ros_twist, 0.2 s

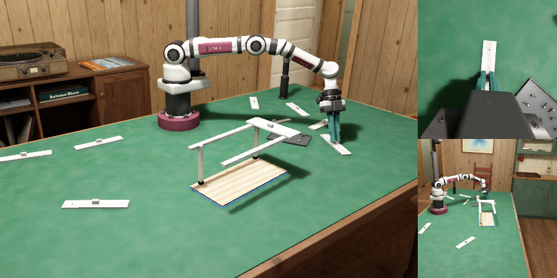R 493 358 22, 39 -18 -90, -42 -91 0, 7. Camera 1231 -710 570, -75 52 -41, 57 82 0

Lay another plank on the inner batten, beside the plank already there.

twist: {linear: {x: -0.003, y: -0.004, z: 0.069}, angular: {x: 0.00, y: 0.00, z: 0.00}}
gripper: {position: 0.000}
